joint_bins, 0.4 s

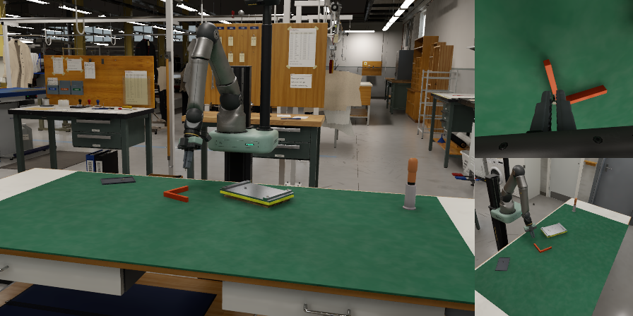R joints 12 33 -3 138 -20 -15 40, 447 -92 107, 39 -3 -92, 52 83 19, 6. Torso joints 574. Base. Camera 2299 567 532, -95 -23 -20, -23 97 1

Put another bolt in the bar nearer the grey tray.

126 128 140 120 101 146 108 0 128 128 128 128
